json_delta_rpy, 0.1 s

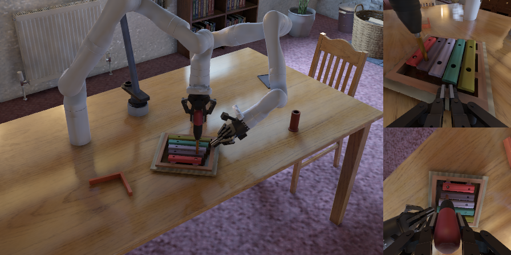R 479 -9 214, 0 -1 -100, -63 -78 1, 35. L 473 98 49, -36 -70 -62, -89 46 0, 6. Camera 1621 -916 1126, -66 51 -55, 60 80 2

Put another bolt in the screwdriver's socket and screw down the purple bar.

{"right": {"position": {"x": -0.4, "y": -0.5, "z": -0.6}, "grip": 0.00}, "left": {"grip": 0.09}}
